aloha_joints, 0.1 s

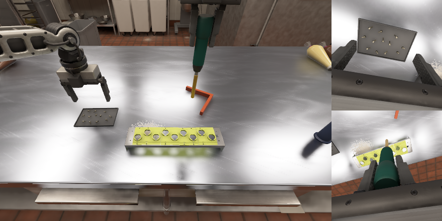R joints 118 20 -94 73 -66 102 -119, 481 -84 308, 1 0 -100, -10 -100 0, 34. L joints 100 42 -109 77 -80 80 34, 532 272 90, 0 0 -100, 2 -100 0, 109. Torso joints 319. Base. Head 0 45. Camera 122 0 435, 71 0 -71, 0 -100 0
[1.740, 0.738, -1.896, 1.343, -1.401, 1.393, 0.591, 0.99, 2.056, 0.342, -1.639, 1.273, -1.160, 1.788, -2.082, 0.31, 0.319, 0.000, 0.000, 0.000, 0.002, 0.784]

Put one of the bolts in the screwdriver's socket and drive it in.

[1.740, 0.739, -1.895, 1.345, -1.401, 1.393, 0.591, 0.99, 2.043, 0.265, -1.623, 1.204, -1.167, 1.793, -2.149, 0.22, 0.319, 0.000, 0.000, 0.000, 0.001, 0.783]
